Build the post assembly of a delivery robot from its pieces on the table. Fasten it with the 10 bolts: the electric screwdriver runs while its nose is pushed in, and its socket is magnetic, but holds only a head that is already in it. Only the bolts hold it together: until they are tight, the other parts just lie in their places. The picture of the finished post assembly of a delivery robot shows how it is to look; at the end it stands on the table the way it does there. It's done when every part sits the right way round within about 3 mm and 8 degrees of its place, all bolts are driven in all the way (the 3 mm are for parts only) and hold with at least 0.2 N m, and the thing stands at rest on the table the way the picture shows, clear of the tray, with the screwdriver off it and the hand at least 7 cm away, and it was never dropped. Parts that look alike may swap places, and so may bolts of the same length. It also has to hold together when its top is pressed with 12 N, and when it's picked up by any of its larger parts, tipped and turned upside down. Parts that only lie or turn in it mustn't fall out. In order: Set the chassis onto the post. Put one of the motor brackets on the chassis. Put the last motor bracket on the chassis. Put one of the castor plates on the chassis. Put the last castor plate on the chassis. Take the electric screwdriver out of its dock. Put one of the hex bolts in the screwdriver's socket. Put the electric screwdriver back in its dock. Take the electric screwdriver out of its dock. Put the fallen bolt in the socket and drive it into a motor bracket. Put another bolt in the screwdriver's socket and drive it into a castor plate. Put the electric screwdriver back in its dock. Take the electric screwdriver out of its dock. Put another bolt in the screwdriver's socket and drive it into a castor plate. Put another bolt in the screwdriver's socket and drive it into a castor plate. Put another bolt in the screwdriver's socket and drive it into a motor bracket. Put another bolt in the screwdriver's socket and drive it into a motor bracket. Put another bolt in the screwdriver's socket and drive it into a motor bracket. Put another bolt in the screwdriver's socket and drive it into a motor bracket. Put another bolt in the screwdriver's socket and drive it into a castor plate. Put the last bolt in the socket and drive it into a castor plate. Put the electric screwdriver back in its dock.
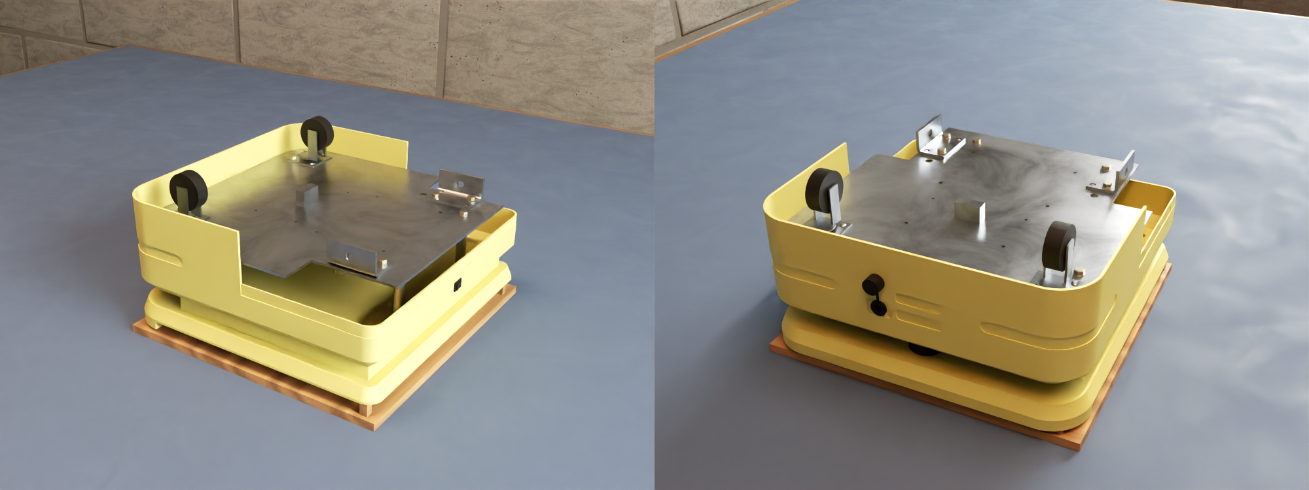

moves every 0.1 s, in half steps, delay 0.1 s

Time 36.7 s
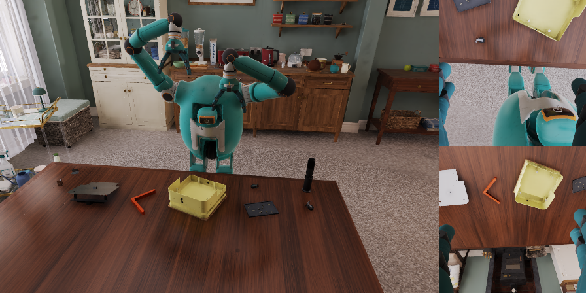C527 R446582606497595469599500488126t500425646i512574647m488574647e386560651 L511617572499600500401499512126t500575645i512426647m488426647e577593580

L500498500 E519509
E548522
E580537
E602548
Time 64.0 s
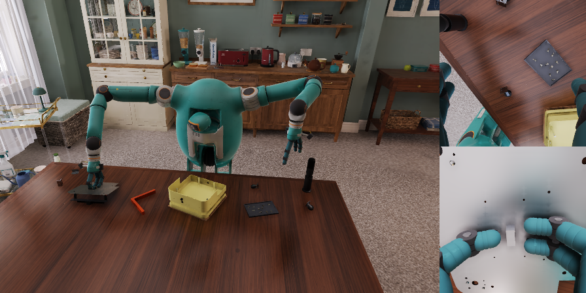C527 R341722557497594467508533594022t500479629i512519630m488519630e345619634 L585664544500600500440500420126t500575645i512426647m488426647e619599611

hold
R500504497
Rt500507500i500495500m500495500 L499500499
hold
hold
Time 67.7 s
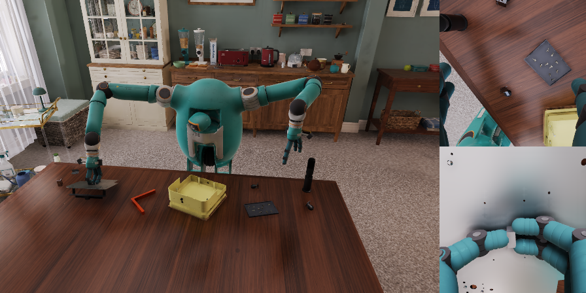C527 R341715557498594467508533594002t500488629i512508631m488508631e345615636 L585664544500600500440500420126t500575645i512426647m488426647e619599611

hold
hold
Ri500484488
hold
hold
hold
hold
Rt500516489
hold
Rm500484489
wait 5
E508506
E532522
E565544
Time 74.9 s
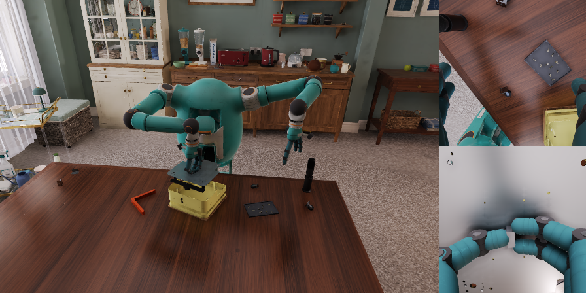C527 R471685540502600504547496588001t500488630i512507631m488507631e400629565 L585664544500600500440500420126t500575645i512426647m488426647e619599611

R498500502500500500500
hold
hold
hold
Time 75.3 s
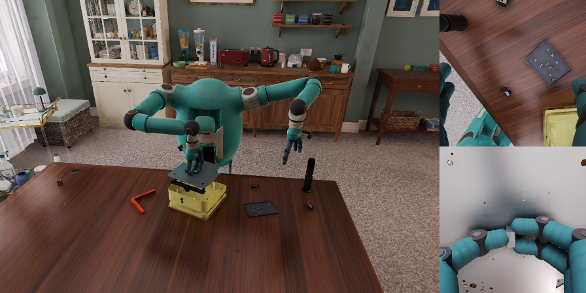C527 R471686540502600504547496588001t500488630i512507631m488507631e401630565 L585664544500600500440500420126t500575645i512426647m488426647e619599611

hold
R500496500
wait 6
R500498500
R500506500
R498516500
R498530500500498498500
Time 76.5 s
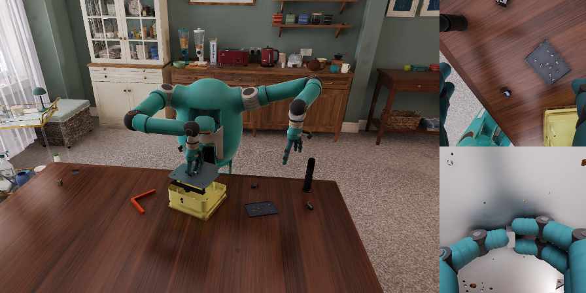C527 R471688540502600504547496588001t500488630i512507631m488507631e401630565 L585664544500600500440500420126t500575645i512426647m488426647e619599611

R500536500
R500536502
R500530500
R500528502
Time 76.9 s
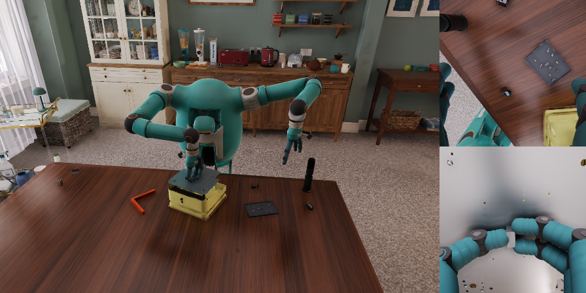C527 R471696540503600504547495588001t500488630i512507631m488507631e400635565 L585664544500600500440500420126t500575645i512426647m488426647e619599611

R500524502t500516489
R500514500
R500504500
R500500500
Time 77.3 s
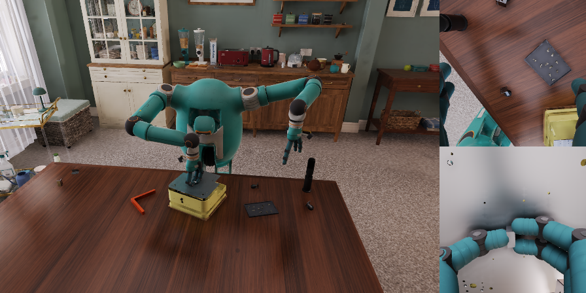C527 R471701540503600504546495588001t500488630i512507631m488507631e400638566 L585664544500600500440500420126t500575645i512426647m488426647e619599611

hold
hold
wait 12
R500500500
R502504500
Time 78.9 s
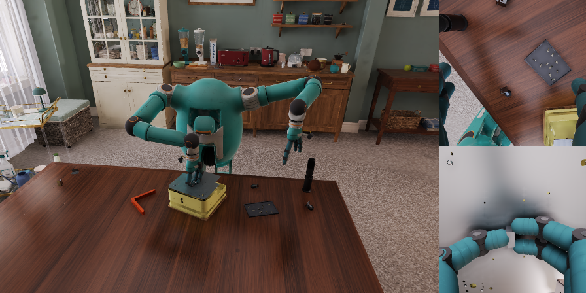C527 R471702540503600504546495588001t500488630i512507631m488507631e400638566 L585664544500600500440500420126t500575645i512426647m488426647e619599611

R502506500
R500506500
R500508502
R500508502
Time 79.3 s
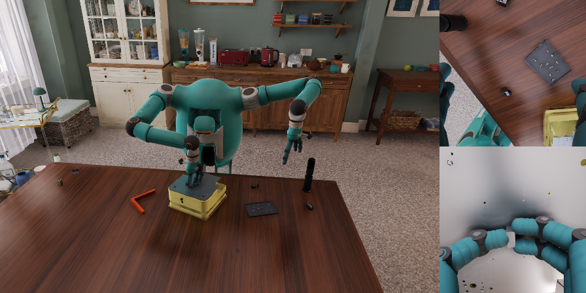C527 R471704540503600504546495588001t500488630i512507631m488507631e401639566 L585664544500600500440500420126t500575645i512426647m488426647e619599611

R500508500
R500506500
R500506500
R500506500
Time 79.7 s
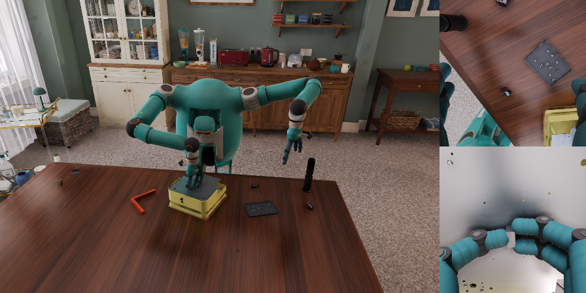C527 R471707540503600504546495588001t500488630i512507631m488507631e401641566 L585664544500600500440500420126t500575645i512426647m488426647e619599611

R500508500
R502506500
R502502500
hold
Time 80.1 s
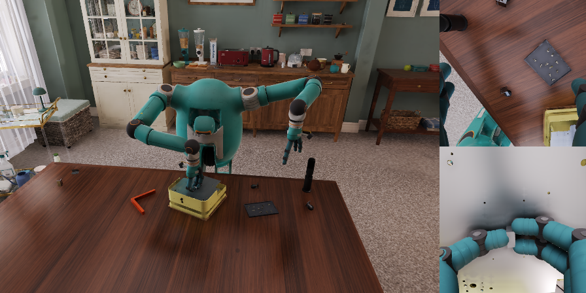C527 R471709540503600504546495588001t500488630i512507631m488507631e401642567 L585664544500600500440500420126t500575645i512426647m488426647e619599611

R500496500i500483486
R500496500
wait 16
R500498500
R500500500
R500502502
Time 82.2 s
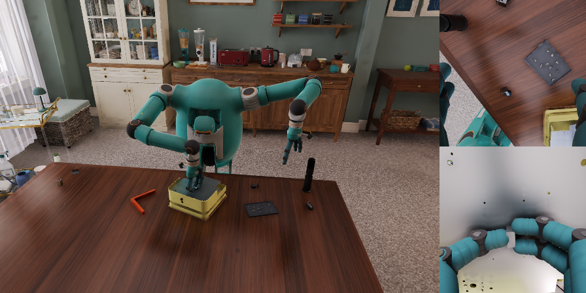C527 R471710540503600504547495588001t500488630i512507631m488507631e401642567 L585664544500600500440500420126t500575645i512426647m488426647e619599611

R500500502
R500500500
Rm500485489
hold
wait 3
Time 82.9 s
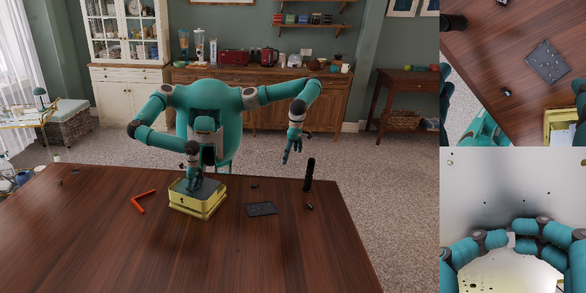C527 R471710540503600504547495588002t500488630i512507631m488507631e401643567 L585664544500600500440500420126t500575645i512426647m488426647e619599611

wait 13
R500502500t500511493i500488491m500489493
Rt500503498i500496498m500496498
Rt500499500i500501500m500501500
R500500500t500498500i500503500m500502500
R500498500t500499500i500501500m500501500
R500496500t500498500i500502500m500501500
R500494500t500495500i500506500m500506500
R500492500t500491500i500510500m500512499
R500490500t500497500i500505500m500506500
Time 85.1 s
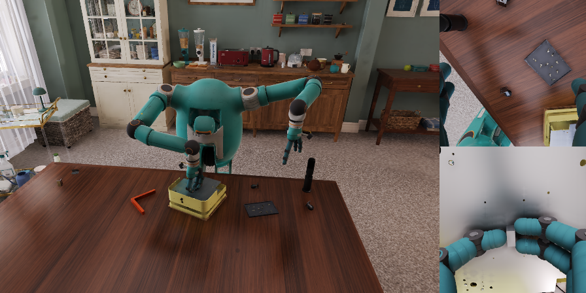C527 R471710540503600504546495588009t500484630i512511631m488511631e401642567 L585664544500600500440500420126t500575645i512426647m488426647e619599611

R500486500t500493501i500509500m500509500
R500478500t500498500i500504500m500503500
R500464500t500491500i500512500m500511500
R500452498t500498499i500503500m500503500
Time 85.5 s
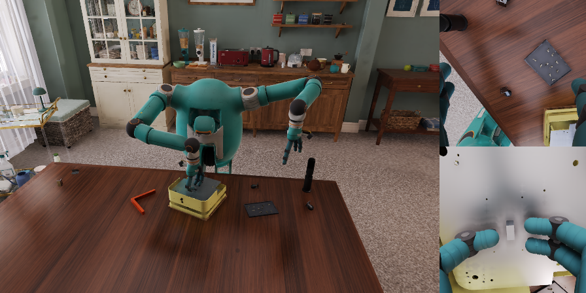C527 R471706540503600504546495588026t500477630i512520631m488521631e401641566 L585664544500600500440500420126t500575645i512426647m488426647e619599611

R500442500t500492500i500509500m500509500
R500440500t500490506i500515511m500515511
R502444500t500482515i500523516m500522516
R502450500t500474514i500526512m500525512
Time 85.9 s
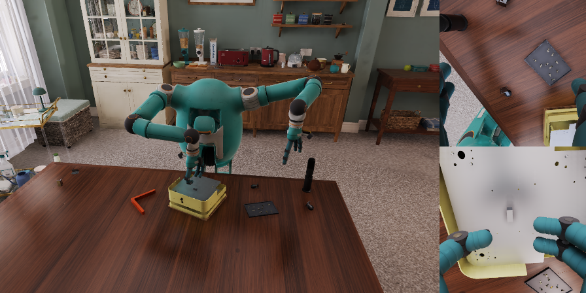C527 R471694540503600503547496588045t500469631i512531634m488532634e400634565 L585664544500600500440500420126t500575645i512426647m488426647e619599611

R500464500t500478508i500517505m500517505
R498478500i500509501m500510501
R500490500t500495500
R500496500
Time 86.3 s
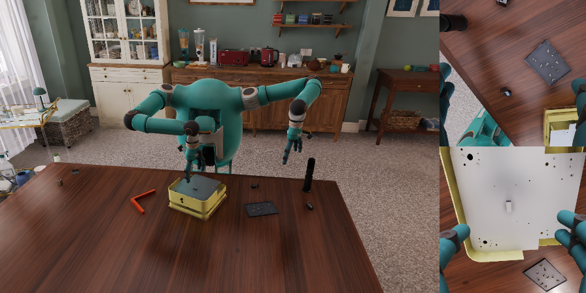C527 R472686540503600504546495588097t500442646i512556647m488556646e400630565 L585664544500600500440500420126t500575645i512426647m488426647e619599611

hold
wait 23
B500499500
B500494500
B499488500
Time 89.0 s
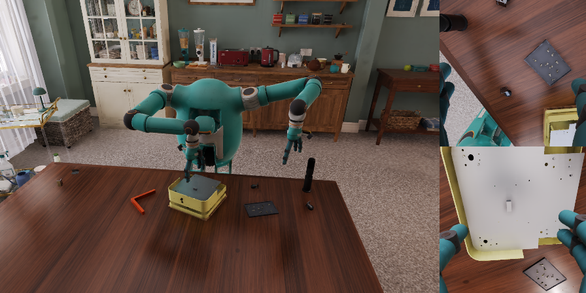C527 R471686540503600504546495588100t500441646i512557647m488558647e399629565 L585664544500600500440500420126t500575645i512426647m488426647e618599611

B499481500
B499476500
B499471500
B499468500
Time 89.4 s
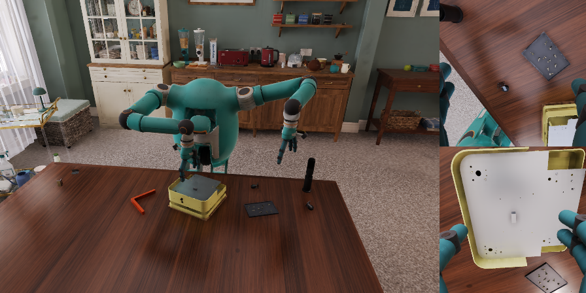C527 R464685541503600504546495588100t500441646i512557647m488558647e393629566 L577664546500600500440500420126t500575645i512426647m488426647e611599612

B499467500
B499467500
B499468500
B499470500
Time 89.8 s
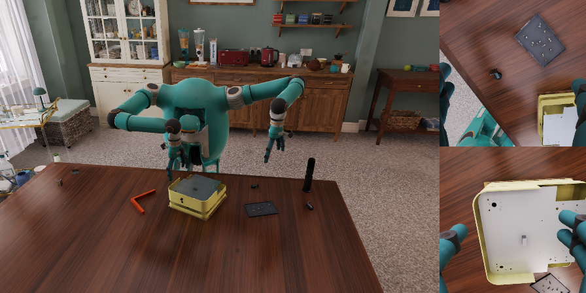C527 R449686543503600504547495588100t500441646i512557647m488558647e378629568 L563664548500600500440500420126t500575645i512426647m488426647e597599614

B500475500
B500480500
B499485500
B499492500
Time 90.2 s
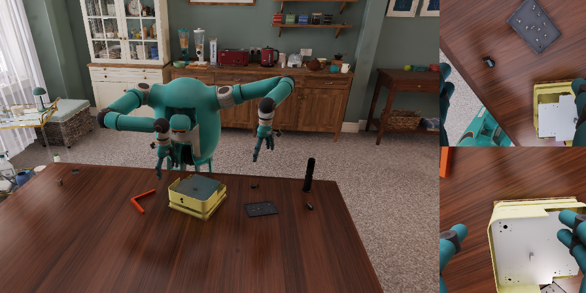C527 R438686545503600504546495588100t500441646i512557647m488558647e367629570 L551664550500600500440500420126t500575645i512426647m488426647e586599616

hold
hold
hold
hold
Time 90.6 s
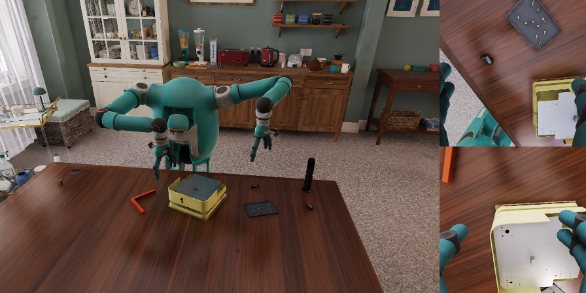C527 R436685545503600504546495588100t500441646i512557647m488558647e365629570 L550664550500600500440500420126t500575645i512426647m488426647e584599616

hold
hold
hold
hold
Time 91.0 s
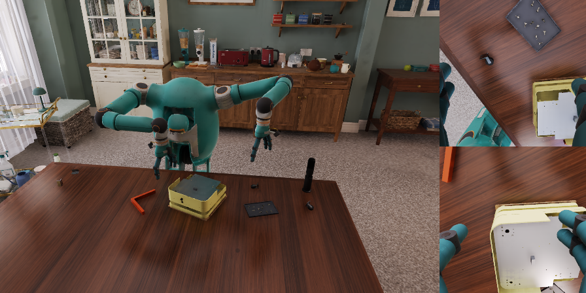C527 R436685545503600504546495588100t500441646i512557647m488558647e365629570 L549664550500600500440500420126t500575645i512426647m488426647e584599616

hold
hold
E502499
E519496
E547490
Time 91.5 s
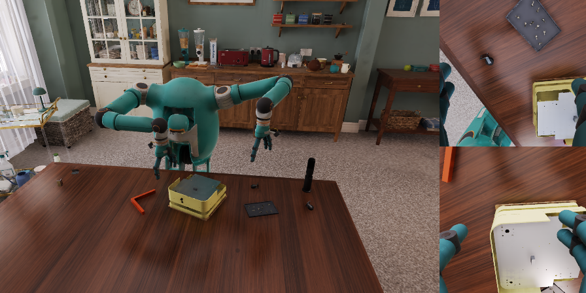C527 R436686545503600504546495588100t500441646i512557647m488558647e365629570 L549664550500600500440500420126t500575645i512426647m488426647e584599616

E576484
E592481
E586482
E559487
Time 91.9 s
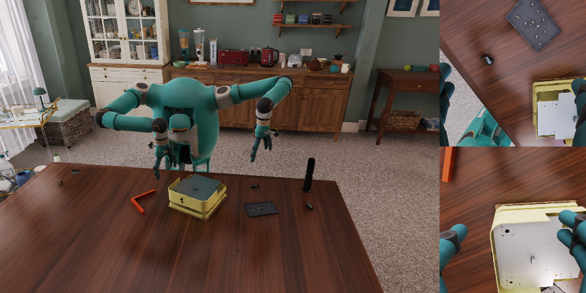C527 R436686545503600504546495588100t500441646i512557647m488558647e365629570 L550664550500600500440500420126t500575645i512426647m488426647e584599616

hold
hold
hold
hold
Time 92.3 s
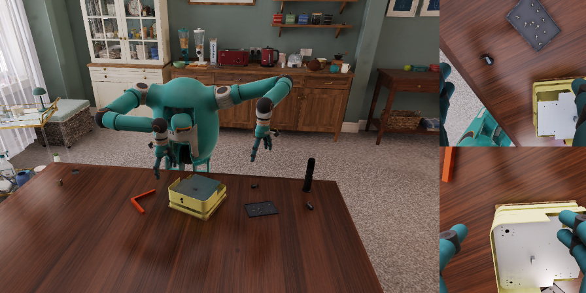C527 R436686545503600504546495588100t500441646i512557647m488558647e365629570 L550664550500600500440500420126t500575645i512426647m488426647e584599616

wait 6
E490497
E467490
E435480
E402471
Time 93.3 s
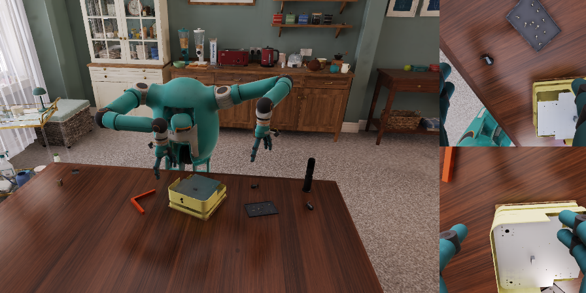C527 R436686545503600504546495588100t500441646i512557647m488558647e365629570 L550664550500600500440500420126t500575645i512426647m488426647e584599616

E376463
E360458
E356456
E364458
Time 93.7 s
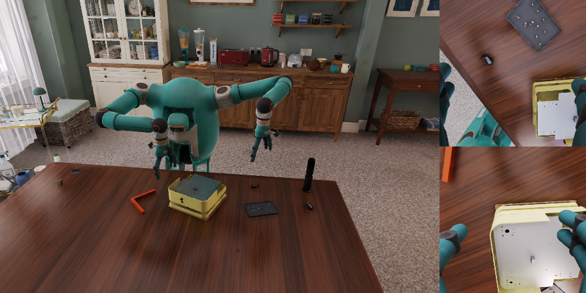C527 R436686545503600504546495588100t500441646i512557647m488558647e365629570 L550664550500600500440500420126t500575645i512426647m488426647e584599616

E384465
E413474
E448484
hold
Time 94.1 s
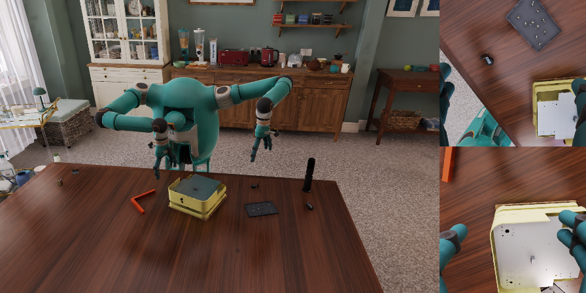C527 R436686545503600504546495588100t500441646i512557647m488558647e365629570 L550664550500600500440500420126t500575645i512426647m488426647e584599616

hold
hold
hold
hold
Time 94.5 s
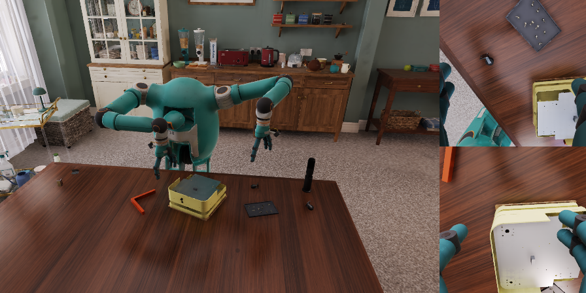C527 R436686545503600504546495588100t500441646i512557647m488558647e365629570 L550664550500600500440500420126t500575645i512426647m488426647e584599616

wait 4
Rt500498500i500502500m500502500
Rt500494501i500507501m500506501
Rt500491501i500512500m500512500
Rt500487500i500512500m500512500
Ri500509499m500509499
Rm500504500
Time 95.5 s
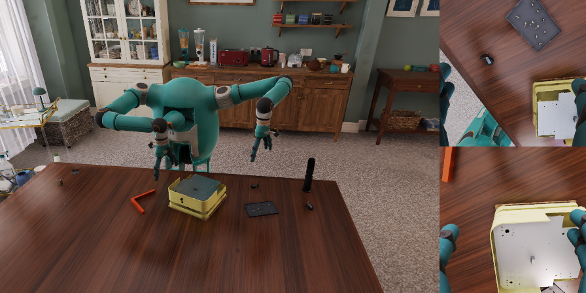C527 R436686545503600504546495588126t500428646i512571647m488571647e365629570 L550664550500600500440500420126t500575645i512426647m488426647e584599616

Ri500502500
hold
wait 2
R494500503t500507500i500493500m500493500
R482502507500498500500t500512500i500488500m500488500
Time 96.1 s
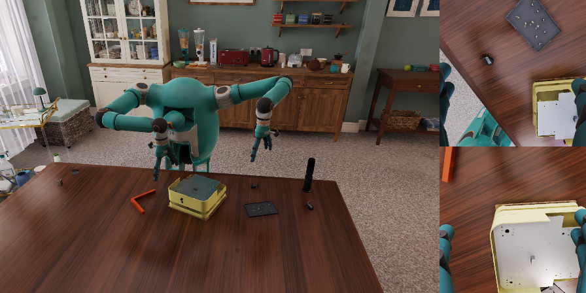C527 R436686545503600504546495588126t500425646i512574647m488573647e365629570 L550664550500600500440500420126t500575645i512426647m488426647e584599616

R462504516500496500500i500489500m500489500
R440510528500492500500t500509499i500489499m500490499
R423516536500490500500t500506500i500489500m500489500
R416520541499492501500t500506500i500489500m500489500
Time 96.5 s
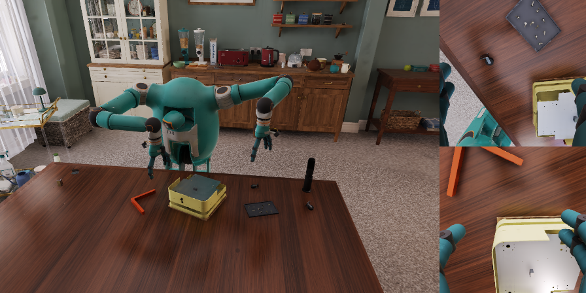C527 R426687550503600504543496590102t500439646i512558647m488558647e357630574 L550664550500600500440500420126t500575645i512426647m488426647e584599616

R416520541499492501500t500506500i500488500m500488500
R419518538500490500500t500507500i500488500m500489500
R418516535500490500500t500507500i500488500m500489500
R413516535500490500500t500508500i500488500m500488500
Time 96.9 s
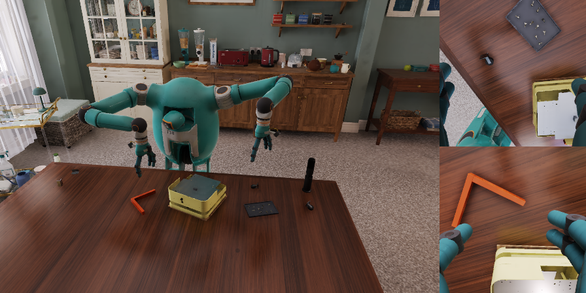C527 R407691559502600502536497593080t500447646i512544647m488544647e339631585 L550664550500600500440500420126t500575645i512426647m488426647e584599616

R410516532500490500500t500509500i500488500m500488500
R411518528500490500500t500509500i500488500m500488500
R411520525499490501500t500509500i500488500m500488500
R410520524499490501500t500511500i500488500m500487500
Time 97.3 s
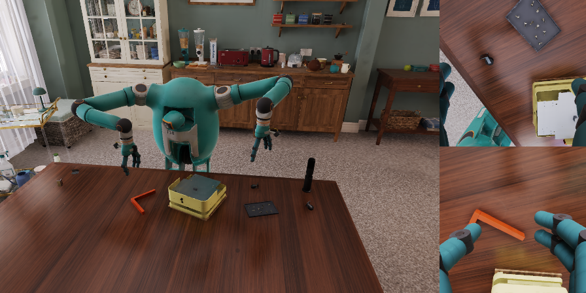C527 R388695565502600502529498596055t500457646i512530647m488530647e324629601 L549664550500600500440500420126t500575645i512426647m488426647e584599616

R408518523500492500500t500512500i500488500m500488500
R408516523500492500500t500512500i500495500m500494500e467466574
R411516525500492500500t500513500i500495500m500495500
R411514531499490501500t500513500
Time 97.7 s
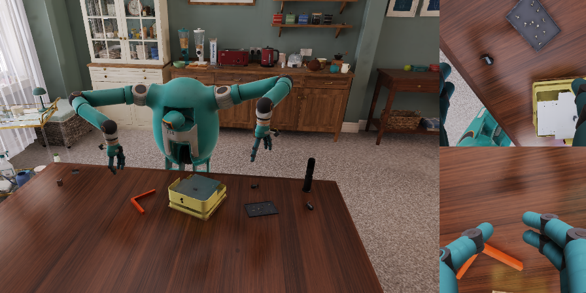C527 R367699570502600501522498597030t500471646i512518647m488518647e315623618 L549664550500600500440500420126t500575645i512426647m488426647e584599616

R411516537500490503500t500507498i500493498m500493498
R416516541501492501500t500515493i500487495m500487495
R419518546500492500500t500502500i500501500m500501500
R421516549499492501500t500499502
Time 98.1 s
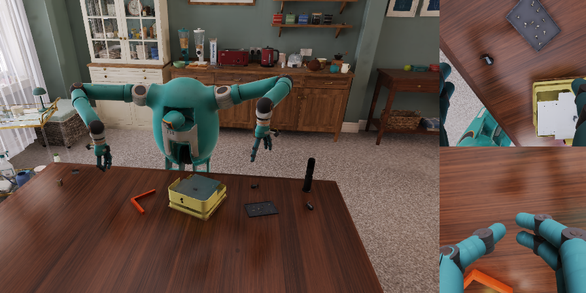C527 R348703579501600502515498599005t500487642i512509644m488509644e311616634 L550664550500600500440500420126t500575645i512426647m488426647e584599616

R423516553499490501500
R424516558500490500500
R426516559500490500500
R426516556499490501500
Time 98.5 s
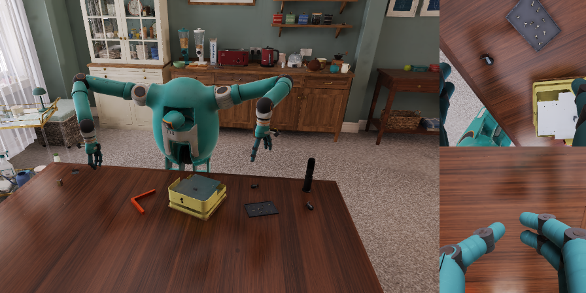C527 R329707593501600501507499600016t500483646i512516646m488516646e312604650 L550664550500600500440500420126t500575645i512426647m488426647e584599616

R422518552499492501500
R420518545500492500500
R419516541500490500500
R419514541499490501500
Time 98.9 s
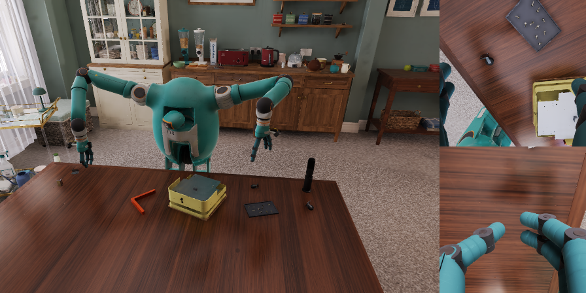C527 R314710602501600501501499600016t500483646i512516646m488516647e313600655 L550664550500600500440500420126t500575645i512426647m488426647e584599616

R419516541499490501500
R417516539500490500500
R427514532500492500500
R447512523500494503500
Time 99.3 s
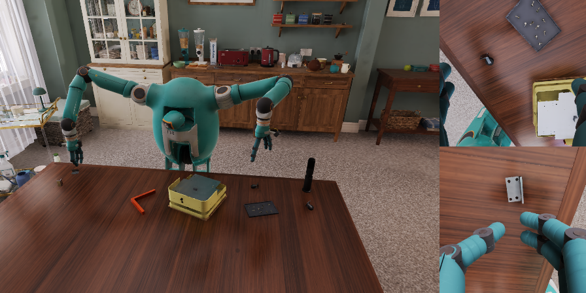C527 R296714611501600500494500600016t500483646i512516646m488516647e314599656 L550664550500600500440500420126t500575645i512426647m488426647e584599616

R468508516500496503500
hold
R497500500
hold
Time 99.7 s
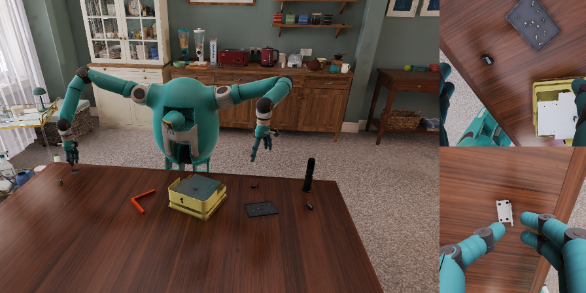C527 R290715614499600500492500600016t500483646i512516646m488516647e313600656 L550664550500600500440500420126t500575645i512426647m488426647e584599616

hold
R500500500
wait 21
R500504500500498500500
R500512500
R497524500499498499500
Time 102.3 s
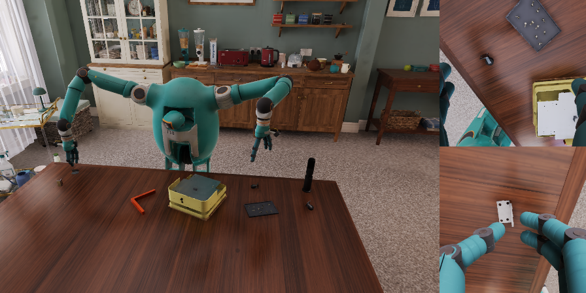C527 R290716614499600500491500600016t500483646i512516646m488516647e313600656 L550664550500600500440500420126t500575645i512426647m488426647e584599616

R499534499499498499500
R500536497499498499500
R501530499
R500522500500498500500
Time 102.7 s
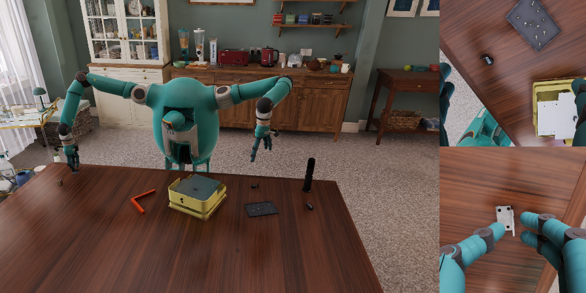C527 R289723613501600499490501599016t500483646i512516646m488516647e312604654 L549664550500600500440500420126t500575645i512426647m488426647e584599616

R500516500
R500512500
R500508500
R500504500
